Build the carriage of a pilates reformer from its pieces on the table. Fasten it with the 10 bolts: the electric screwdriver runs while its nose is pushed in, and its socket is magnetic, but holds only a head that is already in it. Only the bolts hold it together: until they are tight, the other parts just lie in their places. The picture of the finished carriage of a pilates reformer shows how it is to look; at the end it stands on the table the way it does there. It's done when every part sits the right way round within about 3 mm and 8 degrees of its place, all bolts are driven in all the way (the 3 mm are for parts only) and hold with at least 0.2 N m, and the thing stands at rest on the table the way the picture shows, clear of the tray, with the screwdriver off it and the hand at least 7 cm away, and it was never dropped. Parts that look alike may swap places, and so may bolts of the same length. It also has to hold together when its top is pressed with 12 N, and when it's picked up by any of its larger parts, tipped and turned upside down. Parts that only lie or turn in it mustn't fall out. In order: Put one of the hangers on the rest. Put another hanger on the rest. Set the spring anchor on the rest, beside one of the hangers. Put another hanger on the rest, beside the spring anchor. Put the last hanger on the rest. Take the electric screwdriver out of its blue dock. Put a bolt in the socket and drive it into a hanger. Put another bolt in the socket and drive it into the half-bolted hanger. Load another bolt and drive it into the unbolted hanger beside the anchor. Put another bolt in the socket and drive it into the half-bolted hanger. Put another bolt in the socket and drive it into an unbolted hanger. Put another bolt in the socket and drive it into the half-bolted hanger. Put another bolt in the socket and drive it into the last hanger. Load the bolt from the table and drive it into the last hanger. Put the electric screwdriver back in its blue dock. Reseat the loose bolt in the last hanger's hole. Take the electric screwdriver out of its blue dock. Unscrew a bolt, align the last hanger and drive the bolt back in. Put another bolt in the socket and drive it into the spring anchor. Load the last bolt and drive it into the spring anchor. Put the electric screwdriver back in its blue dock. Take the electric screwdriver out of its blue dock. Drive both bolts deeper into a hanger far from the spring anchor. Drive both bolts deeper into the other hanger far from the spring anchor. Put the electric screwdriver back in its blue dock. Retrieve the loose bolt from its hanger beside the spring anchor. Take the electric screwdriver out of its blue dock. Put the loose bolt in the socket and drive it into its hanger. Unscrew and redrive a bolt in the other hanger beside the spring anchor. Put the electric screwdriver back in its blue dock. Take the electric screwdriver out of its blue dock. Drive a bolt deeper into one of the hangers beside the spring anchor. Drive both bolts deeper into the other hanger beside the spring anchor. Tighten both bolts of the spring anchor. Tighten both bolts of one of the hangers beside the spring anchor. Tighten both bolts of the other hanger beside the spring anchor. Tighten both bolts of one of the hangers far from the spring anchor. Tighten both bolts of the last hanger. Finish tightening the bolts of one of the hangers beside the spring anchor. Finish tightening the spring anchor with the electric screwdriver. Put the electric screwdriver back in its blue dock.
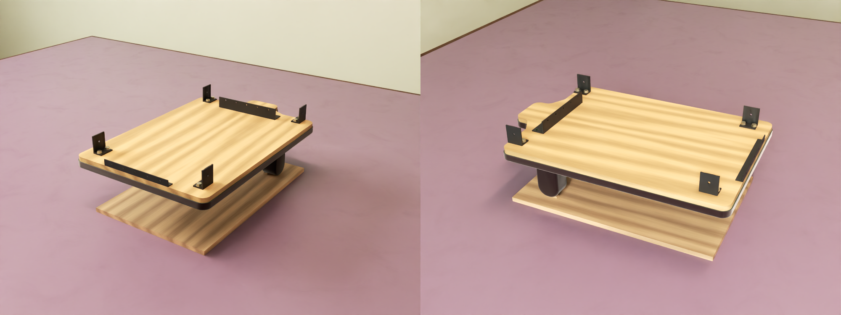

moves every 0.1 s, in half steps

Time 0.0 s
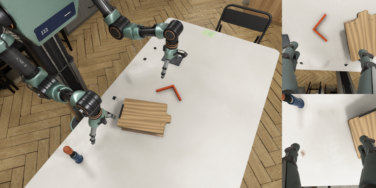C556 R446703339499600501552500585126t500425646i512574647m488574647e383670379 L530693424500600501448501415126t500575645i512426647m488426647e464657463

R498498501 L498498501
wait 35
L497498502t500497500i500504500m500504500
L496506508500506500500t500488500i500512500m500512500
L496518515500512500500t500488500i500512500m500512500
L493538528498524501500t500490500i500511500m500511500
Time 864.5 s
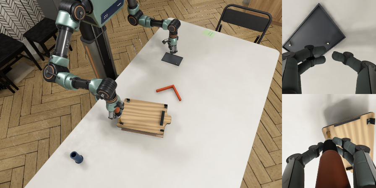C556 R458723369502600500545499589018t500482645i512515646m488518646e385676403 L547762525501600500469500595011t500514630i512486631m488486631e480711566

hold
hold
hold
hold
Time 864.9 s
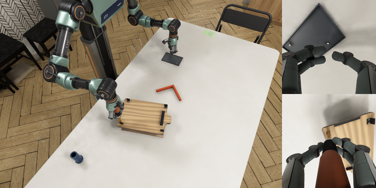C556 R458723369502600500545499589018t500482645i512515646m488518646e385676403 L547762525501600500469500595011t500514630i512486631m488486631e480711566

hold
hold
hold
hold
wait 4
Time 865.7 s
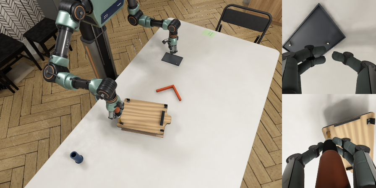C556 R458723369502600500545499589018t500482645i512515646m488518646e385676403 L547762525501600500469500595011t500514630i512486631m488486631e480711566

hold
hold
hold
hold
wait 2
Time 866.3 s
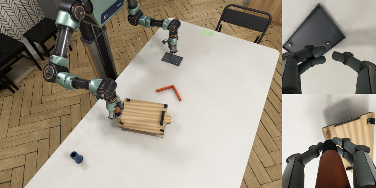C556 R458723369502600500545499589018t500482645i512515646m488518646e385676403 L547762525501600500469500595011t500514630i512486631m488486631e480711566

hold
hold
hold
hold
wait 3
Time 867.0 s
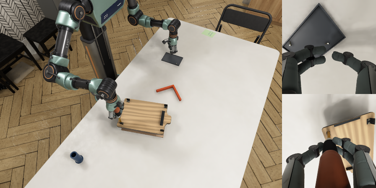C556 R458723369502600500545499589018t500482645i512515646m488518646e385676403 L547762525501600500469500595011t500514630i512486631m488486631e480711566

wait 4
R497498502
R496498501
R496498501t500530485
R496498501
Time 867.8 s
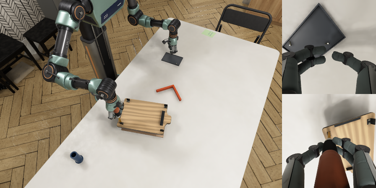C556 R457723369503600500545499589018t500482645i512515645m488518646e385676403 L547762525501600500469500595011t500514630i512486631m488486631e480711566

R496498501
hold
R497498502t500530484
hold
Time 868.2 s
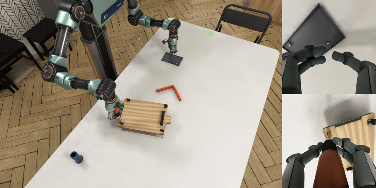C556 R457723369503600500545498589018t500482645i512515645m488518646e384675403 L547762525501600500469500595011t500514630i512486631m488486631e480711566

R501498504
R502496506
R502496506
hold
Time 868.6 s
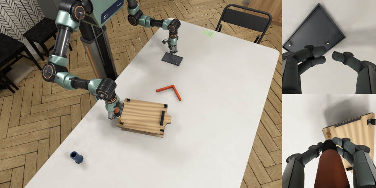C556 R457723369502600500545499589018t500482645i512515645m488518646e384675403 L547762525501600500469500595011t500514630i512486631m488486631e480711566

R501498504
hold
hold
hold
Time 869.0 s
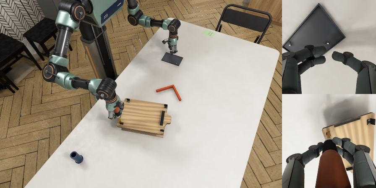C556 R457723369503600500545499589018t500482645i512515645m488518646e385676403 L547762525501600500469500595011t500514630i512486631m488486631e480711566

hold
hold
hold
hold
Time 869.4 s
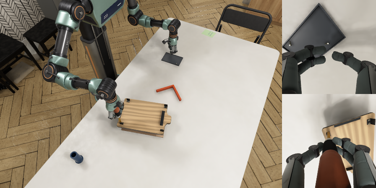C556 R457723369502600500545499589018t500482645i512515645m488518646e385676403 L547762525501600500469500595011t500514630i512486631m488486631e480711566

hold
hold
hold
hold
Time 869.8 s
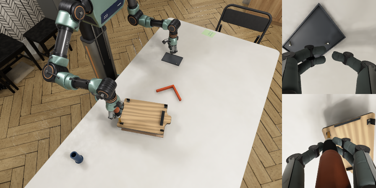C556 R457723369502600500545499589018t500482645i512515645m488518646e385676403 L547762525501600500469500595011t500514630i512486631m488486631e480711566

hold
hold
hold
hold
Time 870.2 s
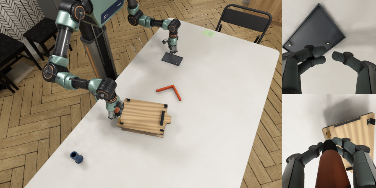C556 R457723369502600500545499589018t500482645i512515645m488518646e385676403 L547762525501600500469500595011t500514630i512486631m488486631e480711566

hold
hold
hold
hold
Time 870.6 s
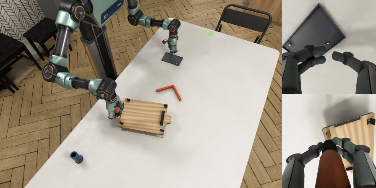C556 R457723369502600500545499589018t500482645i512515645m488518646e385676403 L547762525501600500469500595011t500514630i512486631m488486631e480711566

hold
hold
hold
hold
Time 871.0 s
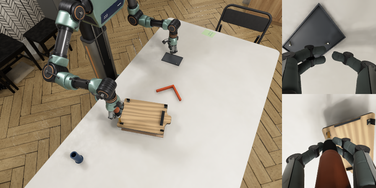C556 R457723369502600500545499589018t500482645i512515645m488518646e385676403 L547762525501600500469500595011t500514630i512486631m488486631e480711566

hold
hold
hold
hold
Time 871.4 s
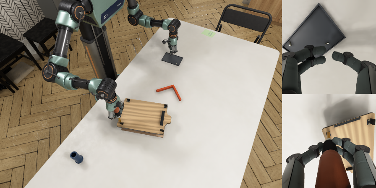C556 R457723369502600500545499589018t500482645i512515645m488518646e385676403 L547762525501600500469500595011t500514630i512486631m488486631e480711566

hold
hold
hold
hold
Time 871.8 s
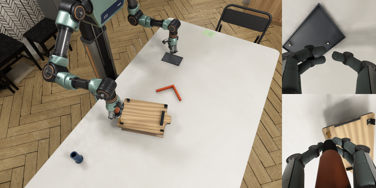C556 R457723369502600500545499589018t500482645i512515645m488518646e385676403 L547762525501600500469500595011t500514630i512486631m488486631e480711566

hold
hold
hold
hold
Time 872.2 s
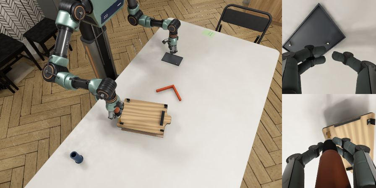C556 R457723369502600500545499589018t500482645i512515645m488518646e385676403 L547762525501600500469500595011t500514630i512486631m488486631e480711566

hold
hold
hold
hold
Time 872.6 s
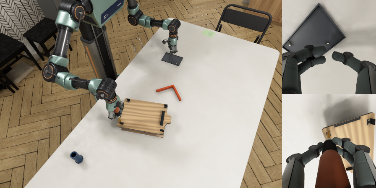C556 R457723369502600500545499589018t500482645i512515645m488518646e385676403 L547762525501600500469500595011t500514630i512486631m488486631e480711566

R500502503
R500508503
R500510503
R498510501
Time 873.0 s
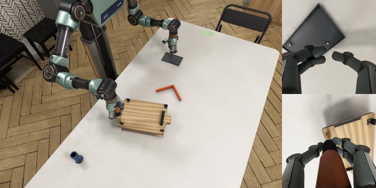C556 R457724369503600500545499589018t500482644i512515645m488518646e385676404 L547762525501600500469500595011t500514630i512486631m488486631e480711566

hold
R498508501
R498508501
R498508501
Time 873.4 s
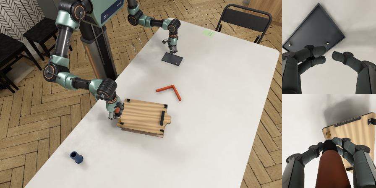C556 R457724369503600500545499589018t500482644i512515645m488518646e385677404 L547762525501600500469500595011t500514630i512486631m488486631e480711566

R498508501
hold
R500508503
R498506504
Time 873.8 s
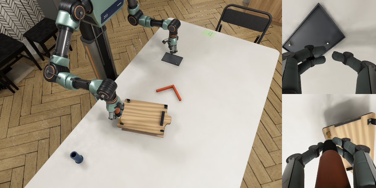C556 R458725369503600500545499589018t500482644i512515645m488518646e385677404 L547762525501600500469500595011t500514630i512486631m488486631e480711566

R498498504
R498492501
R498488501
R498488501
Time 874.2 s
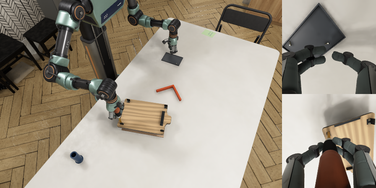C556 R458724369503600500545499589018t500482645i512515645m488518646e385677404 L547762525501600500469500595011t500514630i512486631m488486631e480711566

hold
R500492503
hold
R500496503
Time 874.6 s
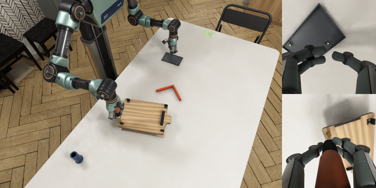C556 R458723369503600500545499589018t500482645i512515645m488518646e385676404 L547762525501600500469500595011t500514630i512486631m488486631e480711566

R498500504
R498506504
R498510504
R498512504
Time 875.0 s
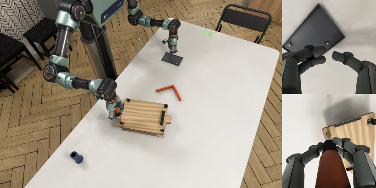C556 R458724369503600500545499589018t500482645i512515645m488518646e385677404 L547762525501600500469500595011t500514630i512486631m488486631e480711566

hold
R497508502
R498508501
R498508501
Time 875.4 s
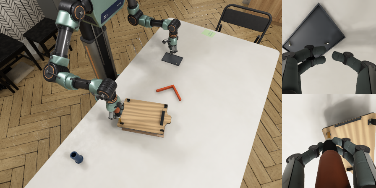C556 R458724369503600500545499589018t500482645i512515645m488518646e385677404 L547762525501600500469500595011t500514630i512486631m488486631e480711566

R498508501
R498508501
hold
hold
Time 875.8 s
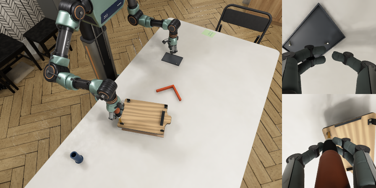C556 R458725369503600500545499589018t500482645i512515645m488518646e385677404 L547762525501600500469500595011t500514630i512486631m488486631e480711566

R497500502
R497494502
R497490502
R498490501
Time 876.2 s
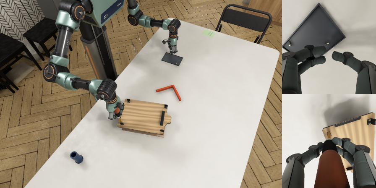C556 R457724369503600500545499589018t500482645i512515645m488518646e385676404 L547762525501600500469500595011t500514630i512486631m488486631e480711566

R498490501
hold
hold
hold
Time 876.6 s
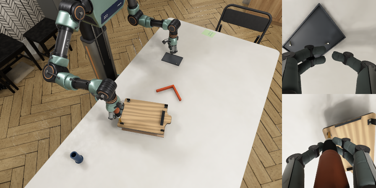C556 R457724369503600500545498589018t500482645i512515645m488518646e385676403 L547762525501600500469500595011t500514630i512486631m488486631e480711566

hold
hold
hold
hold
